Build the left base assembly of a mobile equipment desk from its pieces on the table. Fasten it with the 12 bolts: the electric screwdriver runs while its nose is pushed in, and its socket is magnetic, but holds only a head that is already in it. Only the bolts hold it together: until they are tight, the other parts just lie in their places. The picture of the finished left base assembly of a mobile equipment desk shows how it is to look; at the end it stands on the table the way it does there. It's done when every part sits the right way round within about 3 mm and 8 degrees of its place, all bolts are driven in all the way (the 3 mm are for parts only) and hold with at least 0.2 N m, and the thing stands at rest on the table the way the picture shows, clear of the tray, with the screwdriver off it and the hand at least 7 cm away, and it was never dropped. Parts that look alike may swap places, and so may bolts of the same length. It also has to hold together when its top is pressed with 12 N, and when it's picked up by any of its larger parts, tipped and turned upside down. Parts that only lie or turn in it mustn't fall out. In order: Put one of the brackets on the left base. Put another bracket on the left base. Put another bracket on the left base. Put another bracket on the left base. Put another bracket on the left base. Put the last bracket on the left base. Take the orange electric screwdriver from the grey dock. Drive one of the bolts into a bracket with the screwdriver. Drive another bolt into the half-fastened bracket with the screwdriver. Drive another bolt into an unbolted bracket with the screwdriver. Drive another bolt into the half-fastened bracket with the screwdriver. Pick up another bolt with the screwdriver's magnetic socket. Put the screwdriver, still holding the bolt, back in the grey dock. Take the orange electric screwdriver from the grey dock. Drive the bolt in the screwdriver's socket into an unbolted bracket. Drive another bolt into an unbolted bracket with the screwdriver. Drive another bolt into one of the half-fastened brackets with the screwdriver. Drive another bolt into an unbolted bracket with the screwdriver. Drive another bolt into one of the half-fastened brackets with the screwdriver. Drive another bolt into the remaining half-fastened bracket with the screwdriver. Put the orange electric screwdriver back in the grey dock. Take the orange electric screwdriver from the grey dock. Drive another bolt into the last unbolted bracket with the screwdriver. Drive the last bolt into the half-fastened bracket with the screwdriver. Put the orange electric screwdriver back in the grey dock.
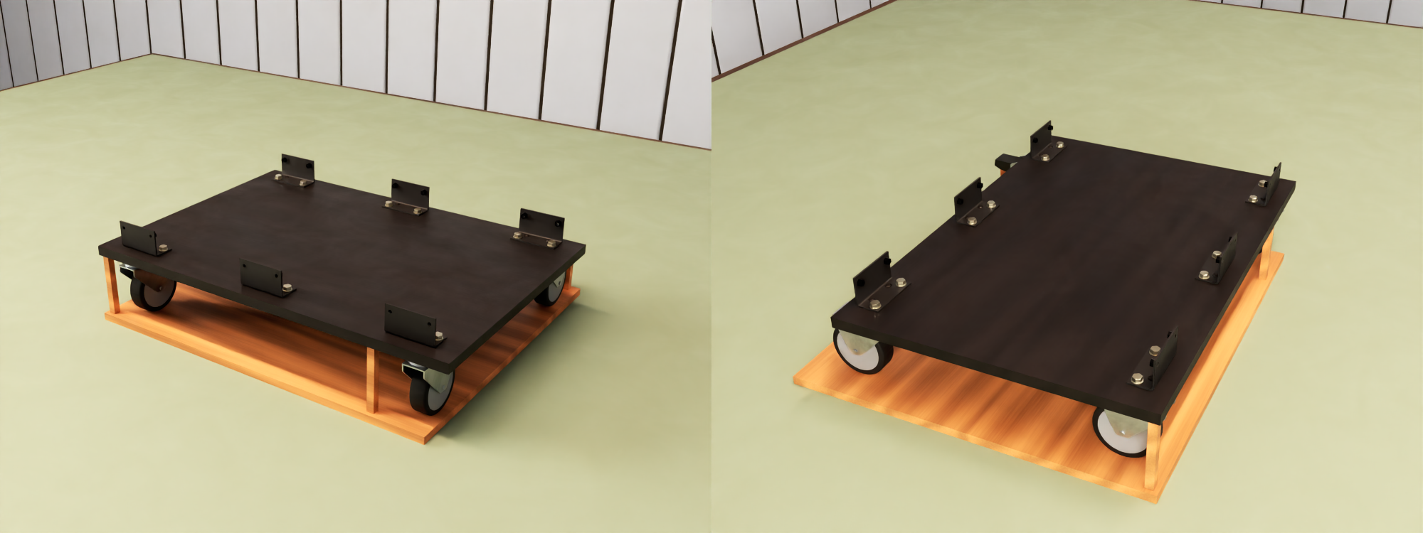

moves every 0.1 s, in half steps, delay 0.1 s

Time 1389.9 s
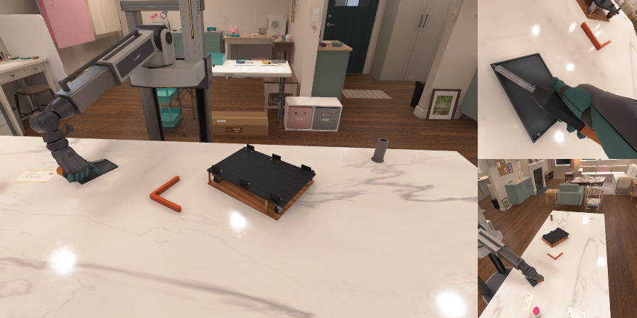C531 R348641448464593505589536473000t565596579i521541586m505533579r489531573l472539572e348577472

R499480480
R496474474
R492470473
R492470475
R494478481
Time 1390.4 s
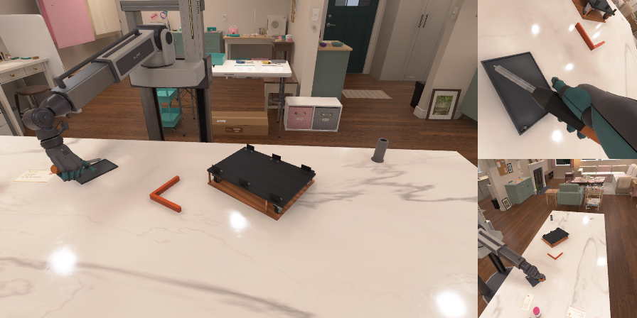C531 R347636443463593503589536473000t565596579i521541586m505533579r489531573l472539572e348572468

R497486488
R499492494
hold
hold
hold
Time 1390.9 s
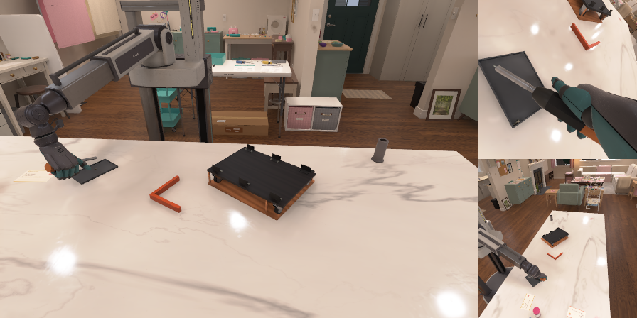C531 R346633440463593503589536473000t565596579i521541586m505533579r489531573l472539572e347570465

hold
hold
hold
hold
hold
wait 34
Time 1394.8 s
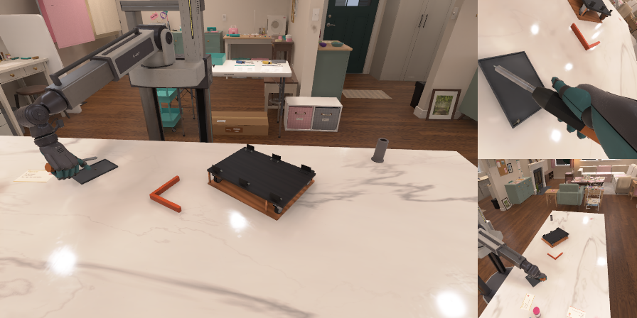C531 R346633440463593503589536473000t565596579i521541586m505533579r489531573l472539572e347570465

hold
R500496500
R500486500
R500470500
R502450500
R504438499
R502444500
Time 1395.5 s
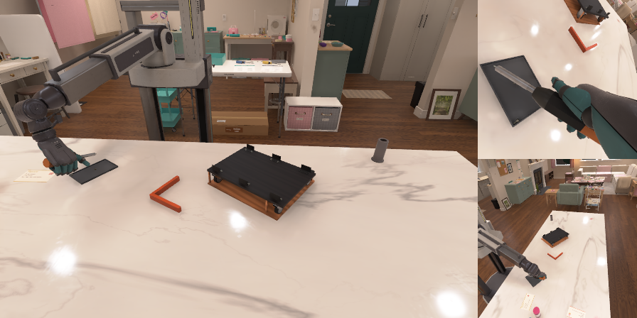C531 R347627440463593503589536473000t565596579i521541586m505533579r489531573l472539572e347565466

R498462498
R496482499
hold
hold
R500498500
